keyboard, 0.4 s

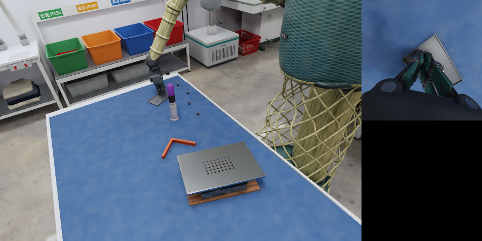R -200 808 1353, 12 99 -1, -3 0 -100, 6. Base. Camera 831, -6 61 79, 100 9 0

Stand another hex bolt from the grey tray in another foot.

> d2 r37 s2 e2 l2 x6
